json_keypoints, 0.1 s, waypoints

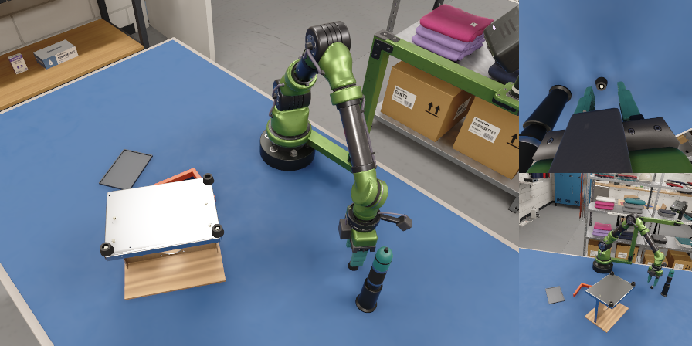R 177 380 48, -3 2 -100, -67 -74 1, 42. Camera 737 625 913, -49 -49 -72, -72 70 1
{"arm": {"points": [180.3, 377.9, 167.8, 197.3, 403.4, 47.7, 155.8, 357.2, 48.1]}}

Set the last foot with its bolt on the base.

{"arm": {"points": [181.4, 388.9, 152.7, 200.3, 412.6, 32.5, 160.2, 365.3, 32.8]}}
